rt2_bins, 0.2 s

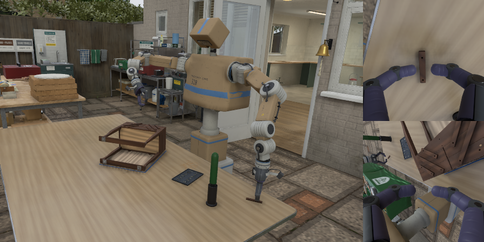R 386 -176 281, 0 71 -70, 0 -70 -71, 23, tips 0 -20 130, 0 20 131. L 283 633 23, 0 0 -100, 85 52 0, 21, tips 0 19 130, 0 -18 130. Base. Camera 1186 1267 654, -58 -77 -28, -81 59 4

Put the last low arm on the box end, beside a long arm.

0 128 128 128 128 128 128 209 128 128 128 128 128 128 130 124 122 128 128 127 212 128 128 128 128 128 128 128 128 128
